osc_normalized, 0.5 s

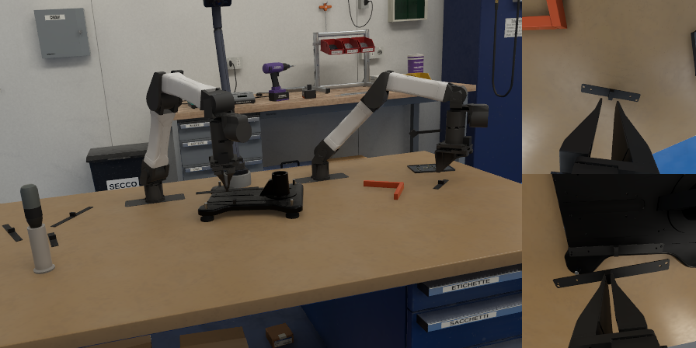R 336 -92 863, 0 2 -100, 18 98 1, 7. L 310 625 816, 0 -2 -100, -62 78 -2, 22. Camera 1686 -300 1251, -94 22 -26, 24 97 -6

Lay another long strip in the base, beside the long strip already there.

[-0.299, 0.209, -0.156, -0.019, 0.024, -0.237, 1.00, 0.000, 0.000, 0.000, 0.000, 0.000, 0.000, 0.41]
